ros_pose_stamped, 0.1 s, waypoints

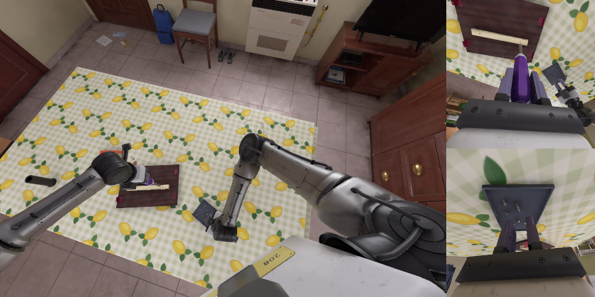R 197 40 47, 31 22 -92, -58 81 0, 22. L 460 196 259, 1 -1 -100, -43 -90 0, 29. Base. Camera 209 -27 876, 32 -17 -93, -48 -88 0
right_pose: {position: {x: 0.1972, y: 0.0402, z: 0.0468}, orientation: {x: -0.298, y: 0.935, z: 0.060, w: 0.185}}
right_gripper: {position: 0.0216}
left_pose: {position: {x: 0.4598, y: 0.1961, z: 0.2592}, orientation: {x: 0.976, y: -0.220, z: 0.004, w: 0.003}}
left_gripper: {position: 0.0287}
base: {forward: 0.0000, left: 0.0000, turn_left: 0.000}

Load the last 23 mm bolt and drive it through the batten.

right_pose: {position: {x: 0.1973, y: 0.0403, z: 0.0469}, orientation: {x: -0.295, y: 0.936, z: 0.057, w: 0.182}}
left_pose: {position: {x: 0.4604, y: 0.1960, z: 0.2603}, orientation: {x: 0.976, y: -0.220, z: 0.004, w: 0.003}}
left_gripper: {position: 0.0000}
base: {forward: 0.0005, left: 0.0004, turn_left: 0.000}
